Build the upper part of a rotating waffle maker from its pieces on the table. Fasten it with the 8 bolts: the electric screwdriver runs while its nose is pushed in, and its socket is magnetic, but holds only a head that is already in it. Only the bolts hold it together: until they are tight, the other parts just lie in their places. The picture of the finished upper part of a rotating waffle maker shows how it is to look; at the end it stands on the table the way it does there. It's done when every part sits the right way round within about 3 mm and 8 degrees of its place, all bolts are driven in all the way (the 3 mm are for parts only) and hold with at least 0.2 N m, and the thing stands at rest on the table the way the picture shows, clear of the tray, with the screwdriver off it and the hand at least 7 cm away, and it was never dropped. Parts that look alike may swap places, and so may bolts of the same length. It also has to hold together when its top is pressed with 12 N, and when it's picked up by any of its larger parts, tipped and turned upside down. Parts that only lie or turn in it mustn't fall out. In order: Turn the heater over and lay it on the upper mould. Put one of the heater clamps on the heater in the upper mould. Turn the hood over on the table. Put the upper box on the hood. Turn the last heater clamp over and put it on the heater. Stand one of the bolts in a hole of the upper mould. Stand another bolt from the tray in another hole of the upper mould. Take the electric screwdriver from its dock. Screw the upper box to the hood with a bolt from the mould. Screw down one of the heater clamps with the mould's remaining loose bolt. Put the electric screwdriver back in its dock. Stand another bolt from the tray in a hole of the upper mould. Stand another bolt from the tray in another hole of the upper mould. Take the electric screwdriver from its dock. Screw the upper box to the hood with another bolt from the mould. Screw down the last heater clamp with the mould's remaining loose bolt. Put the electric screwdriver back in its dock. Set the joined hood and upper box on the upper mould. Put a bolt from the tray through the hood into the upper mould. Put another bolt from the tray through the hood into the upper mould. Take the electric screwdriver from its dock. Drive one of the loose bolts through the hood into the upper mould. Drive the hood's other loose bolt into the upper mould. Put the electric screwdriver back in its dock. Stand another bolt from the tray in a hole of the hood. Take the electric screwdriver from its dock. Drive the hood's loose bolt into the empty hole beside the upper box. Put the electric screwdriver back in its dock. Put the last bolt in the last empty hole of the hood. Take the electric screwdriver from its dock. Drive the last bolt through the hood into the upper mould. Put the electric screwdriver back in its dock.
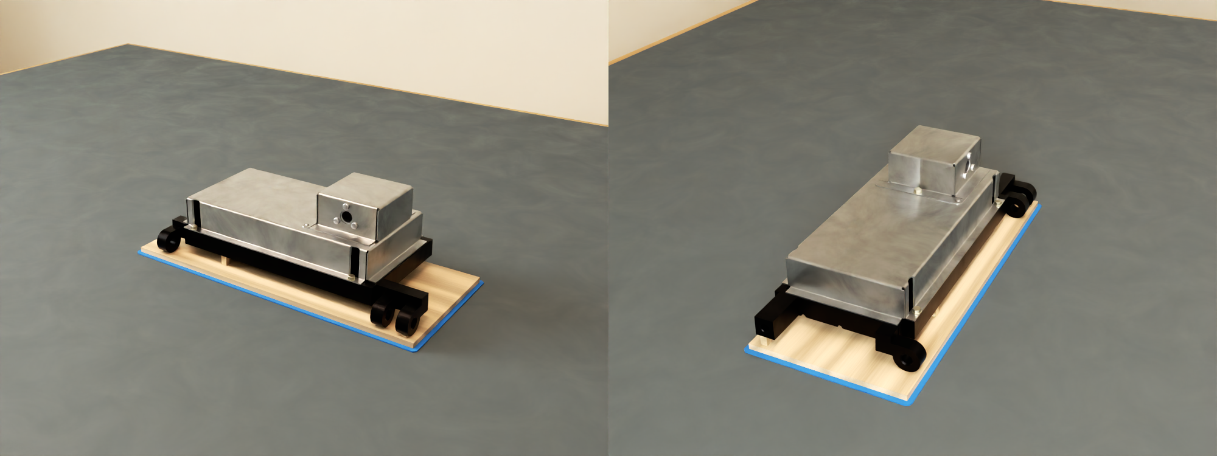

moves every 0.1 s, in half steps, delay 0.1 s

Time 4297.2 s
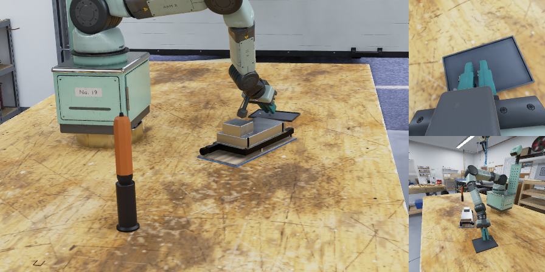C518 R553643756542564564584500445011e514538673

hold
R500500500
hold
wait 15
R500502500
R500504500
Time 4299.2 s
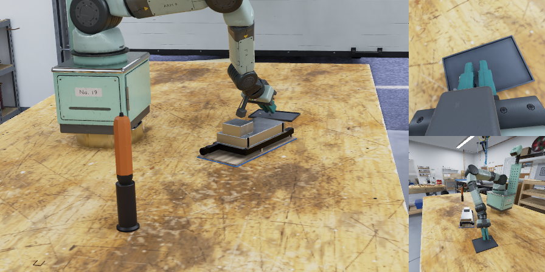C518 R553643756543564564583500444011e514538674

R500506500
R500506500
R500508500
R500508500
hold
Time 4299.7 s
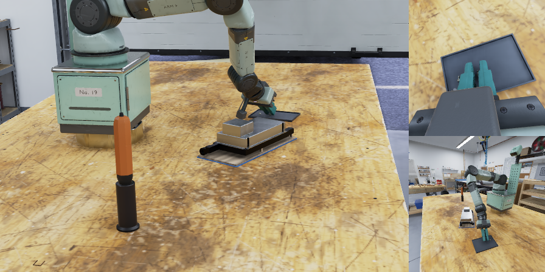C518 R553645756543564564583500444011e514540674

R500502500
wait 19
R500500500500500500497
hold
hold
R500500500500500500497
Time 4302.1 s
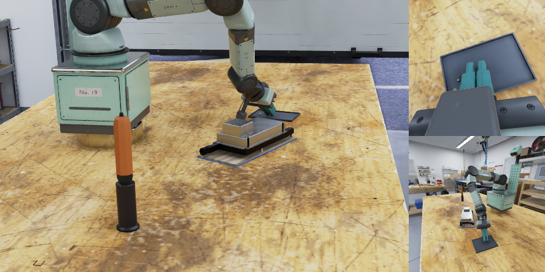C518 R553645756543564564583500444007e514540674

hold
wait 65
R500498500
R500494500
R500488500
R498482496496498499500
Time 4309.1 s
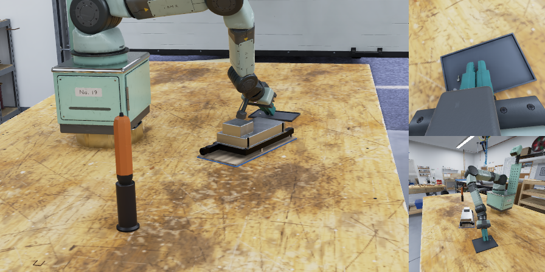C518 R553643756543564564583500444006e514539674

R496476492489494494500
R494470485482490490500
R492470478475486490500
R489474473470484489500
R487478471469482487500
